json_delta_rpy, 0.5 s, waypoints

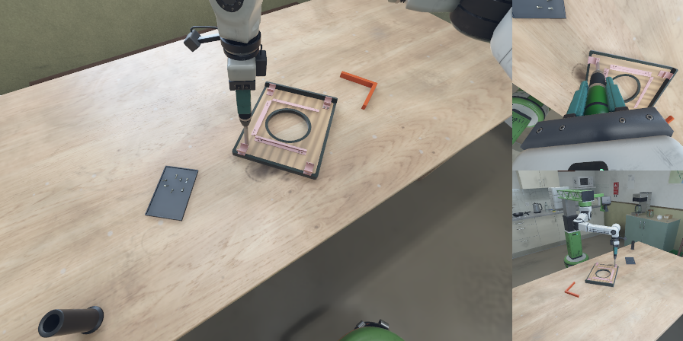R 853 -22 190, 2 0 -100, 87 -49 2, 31. Base. Head -31 59. Camera 500 160 553, 44 -27 -86, -52 -85 0

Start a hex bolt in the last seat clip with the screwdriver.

{"arm": {"position": {"x": 1.7, "y": -0.5, "z": -5.2}, "rotation": {"roll": 0.4, "pitch": 0.4, "yaw": 0.0}, "grip": 0.00}, "base": {"forward": 0.0, "left": 0.1, "turn_left": 0.0}}
